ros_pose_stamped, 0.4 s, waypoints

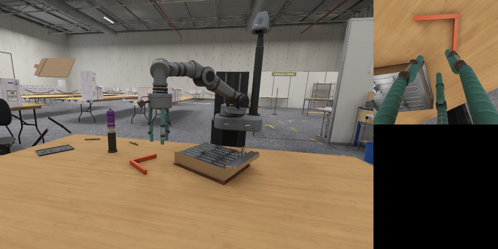R 576 -318 872, 2 0 -100, 5 -100 0, 62. Base. Camera 1294 -61 1086, -96 -19 -19, -20 98 2
pose: {position: {x: 0.5758, y: -0.3176, z: 0.8718}, orientation: {x: -1.000, y: -0.024, z: -0.009, w: 0.001}}
gripper: {position: 0.0620}
base: {forward: 0.0000, left: 0.0000, turn_left: 0.000}

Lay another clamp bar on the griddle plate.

pose: {position: {x: 0.5491, y: -0.3435, z: 0.8659}, orientation: {x: -0.967, y: -0.254, z: -0.006, w: 0.000}}
base: {forward: 0.0000, left: 0.0003, turn_left: 0.000}
